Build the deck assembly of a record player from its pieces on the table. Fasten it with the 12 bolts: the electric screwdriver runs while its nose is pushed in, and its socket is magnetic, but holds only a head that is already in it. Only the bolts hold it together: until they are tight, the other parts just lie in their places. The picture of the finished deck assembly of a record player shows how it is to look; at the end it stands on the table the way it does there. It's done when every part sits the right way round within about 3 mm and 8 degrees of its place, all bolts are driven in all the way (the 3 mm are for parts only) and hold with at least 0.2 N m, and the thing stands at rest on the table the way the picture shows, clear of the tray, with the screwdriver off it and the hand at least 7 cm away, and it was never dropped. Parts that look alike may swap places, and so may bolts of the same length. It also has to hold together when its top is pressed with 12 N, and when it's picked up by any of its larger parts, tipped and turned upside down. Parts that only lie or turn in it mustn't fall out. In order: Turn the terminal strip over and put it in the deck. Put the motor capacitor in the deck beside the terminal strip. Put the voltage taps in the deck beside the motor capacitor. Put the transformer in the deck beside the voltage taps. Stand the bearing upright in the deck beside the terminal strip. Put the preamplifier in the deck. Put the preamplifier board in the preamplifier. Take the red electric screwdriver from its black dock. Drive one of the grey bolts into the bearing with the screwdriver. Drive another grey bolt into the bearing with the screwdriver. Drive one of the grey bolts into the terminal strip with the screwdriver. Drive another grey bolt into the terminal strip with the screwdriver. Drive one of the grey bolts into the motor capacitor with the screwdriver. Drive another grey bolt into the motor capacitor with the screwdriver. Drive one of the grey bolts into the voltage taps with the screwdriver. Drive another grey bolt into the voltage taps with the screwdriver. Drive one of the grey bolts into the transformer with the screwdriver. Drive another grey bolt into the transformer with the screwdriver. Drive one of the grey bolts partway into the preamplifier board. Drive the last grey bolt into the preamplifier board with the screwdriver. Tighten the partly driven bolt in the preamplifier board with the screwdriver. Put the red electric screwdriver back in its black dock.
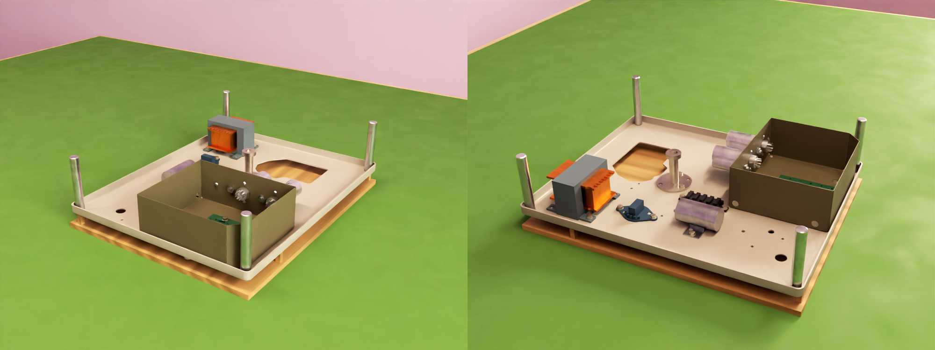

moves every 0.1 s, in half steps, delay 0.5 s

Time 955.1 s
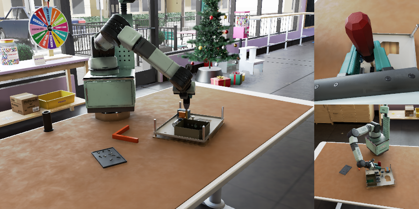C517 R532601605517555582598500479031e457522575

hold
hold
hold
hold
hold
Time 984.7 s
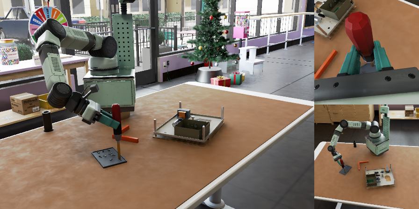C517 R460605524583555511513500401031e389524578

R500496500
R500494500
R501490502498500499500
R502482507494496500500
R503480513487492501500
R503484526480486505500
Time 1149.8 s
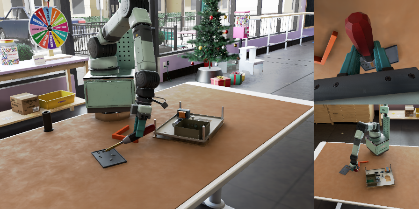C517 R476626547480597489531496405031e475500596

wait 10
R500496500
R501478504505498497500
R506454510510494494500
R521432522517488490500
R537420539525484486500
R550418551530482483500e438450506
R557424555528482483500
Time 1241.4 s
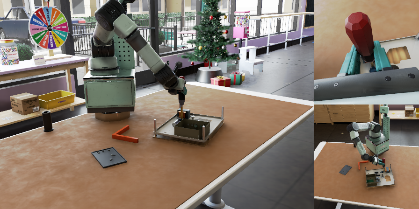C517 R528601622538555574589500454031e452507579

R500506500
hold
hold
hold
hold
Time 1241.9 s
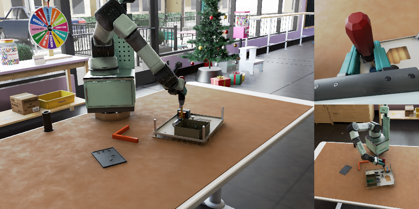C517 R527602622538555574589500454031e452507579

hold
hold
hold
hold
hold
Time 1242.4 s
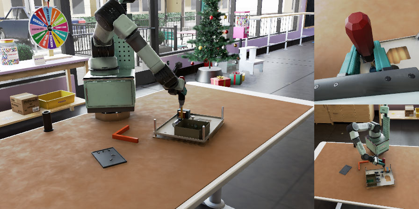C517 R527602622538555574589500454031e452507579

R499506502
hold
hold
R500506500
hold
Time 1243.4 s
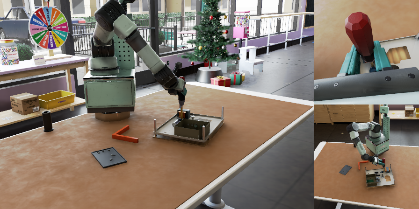C517 R527602622538555574589500454031e452508579

hold
hold
hold
R499506502
hold
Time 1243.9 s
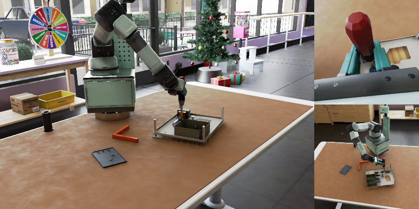C517 R527602622538555574589500454031e452508579

R500506500
R500506500
hold
hold
hold
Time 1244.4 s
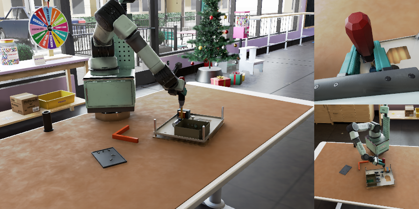C517 R527602622538555574589500454031e452508579

hold
hold
hold
hold
hold
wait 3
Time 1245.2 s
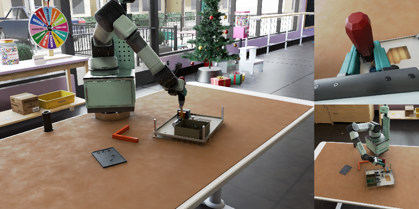C517 R527602622538555574589500454031e452508579

hold
R499498502
R499488502
R500470500
R500450500
R501440498
R501446498
R501466498
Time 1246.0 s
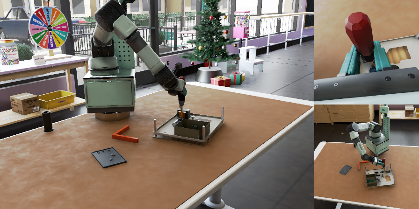C517 R527602622538555574589499454031e452508579

R500484500
hold
hold
hold
hold
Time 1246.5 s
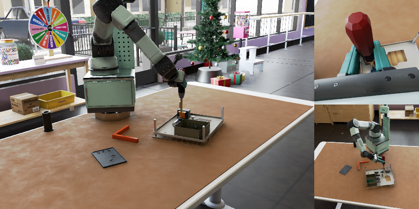C517 R527591622538555574589500454031e449499583

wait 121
R500496500
R502484501499506504500
R502472499495512509500
R495464488490520514500
R484464477489526518500
R473472463487530517500
R465478453487532517500
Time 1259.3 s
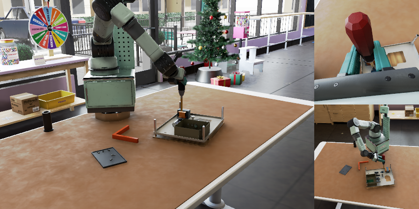C517 R527589622538555574589500454031e449498584

R459484447487534515500
R457490445490534514500
R451494439490536512500
R448496434489536509500
R443498430490538507500
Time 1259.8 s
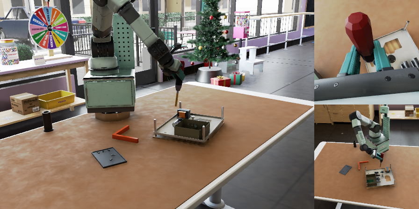C517 R524581616544567559576506436031e445483595

R441500430490536507500
R435500426490538506500
R437500427491538502500e458488515
R432502423492538500500
R428502422492538498500
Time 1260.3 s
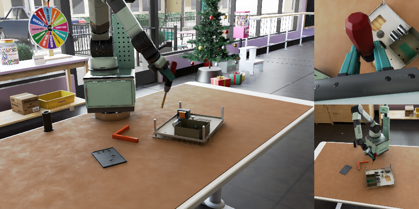C517 R511579601552577537552506415031e436473606

R426504423492538498500
R422504422493538496500
R421506424494538492500
R417506425494538490500
R415508426495536488500e420524490
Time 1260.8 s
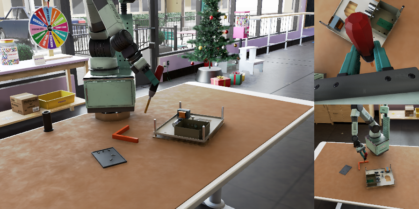C517 R494580582558581511520500402031e426469611

R413508426493536488500
R415512433494536484500
R412514434495536482500
R413518439495534480500
R415522441495532480500
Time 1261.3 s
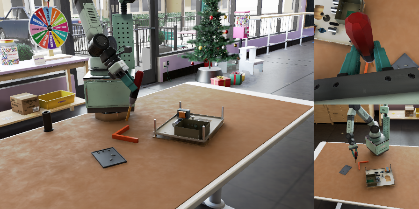C517 R473582562562577486485494401031e412470611

R422530453496530478500
R429538464496528478500
R451536480497522482500
R471530492499514489500
R490516499499506496500
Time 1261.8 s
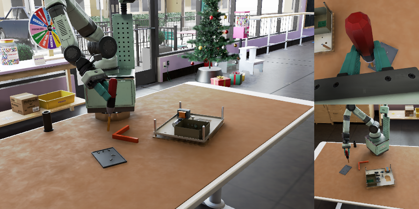C517 R450586545565566462454495411031e387481609

hold
hold
hold
hold
R500498500
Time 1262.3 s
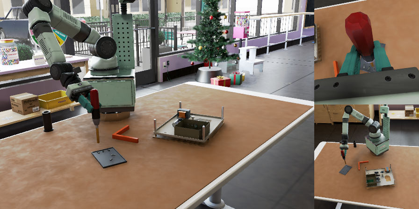C517 R437595538565555448438500422031e368498609

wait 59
R500504500
R500512500
R501522498
R500530500
R500530500
R500524500
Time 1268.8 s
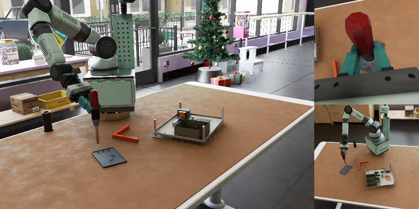C517 R437595538565555448437500422031e368498609

R500516500
R500512500e493516496
R498508499
R498506499
R499504502
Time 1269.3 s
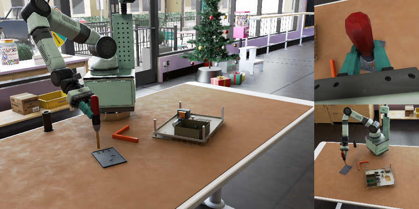C517 R437601538565555448437500422031e367503605

R502504501
R500502500
hold
R500502500499496498500
R502502499500490500500
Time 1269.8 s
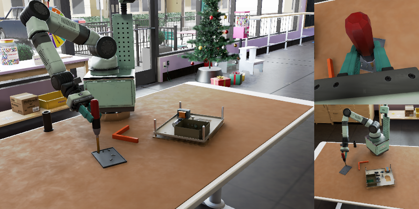C517 R437604538565555448437500422031e366506604

R503500497498480499500
R502500492498472499500
R502502492500466500500e541488464
R505502495499462502500
R504502495499462502500
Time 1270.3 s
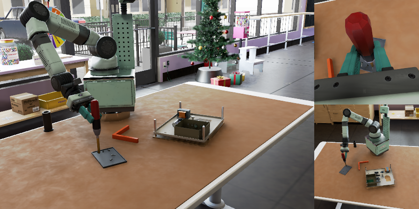C517 R437605538566555448438501421031e365507604

R504502493500462500500
R504502493500464500500
R506502493498464501500
R506502493498464501500
R506502493498464499500
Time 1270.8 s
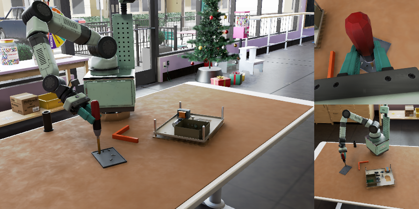C517 R438605537577554466460500409031e371506598

R504502493498464499500
R506500493498462499500
R506502493498462499500
R506502493498464499500
R504502493498464499500
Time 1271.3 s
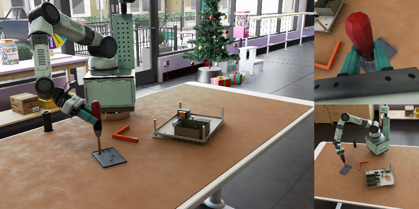C517 R439605535583555494492501400031e382508588

R506502493498464499500
R506502493498464499500
R506500493499464498500
R505502495499466498500
R505502495497474497500
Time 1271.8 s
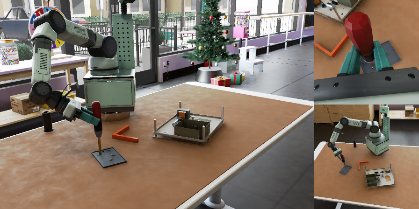C517 R440605534581555521525501403031e389516580

R505502495496484499500
hold
R502500499499498498500
R502498501
R502494499
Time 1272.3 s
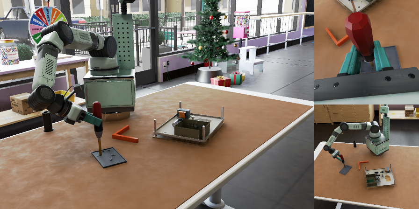C517 R440605533570555546554502416031e398527573

R502492499
R504486501498500499500
R507480504497498503500
R516480509495498511500
R529486514490498520500
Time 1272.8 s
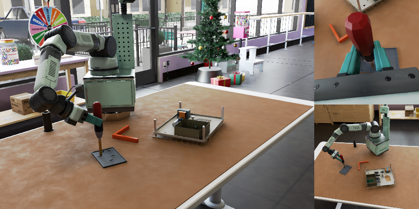C517 R441605532567555550560501420031e401529572

R540492519486498527500
R546498523485498531500
R549502526485496533500
R547506525485496531500
R547508524485496531500
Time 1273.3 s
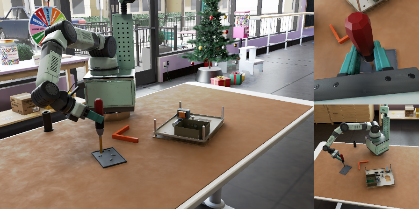C517 R442602533564558549560501420031e402524573

R545514525485498531500
R545518525485498533500
R545520525485496533500
R543522524485496531500
R543526524485496531500
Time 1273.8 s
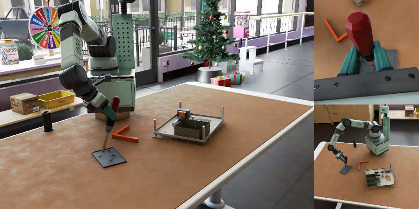C517 R454602539544580542562507421031e416505577

R540530521485498533500
R540534521485498533500
R533536522485496533500
R531540521485496533500
R526542518485496533500
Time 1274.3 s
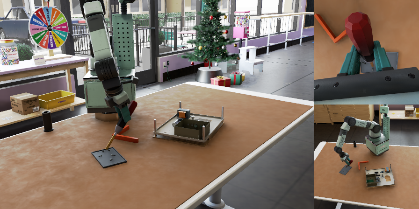C517 R466608545517594531561514422031e436496582

R519542514485498531500
R512538508487498525500e567536519
R503530503491498518500
R498516499495498509500
R498506499
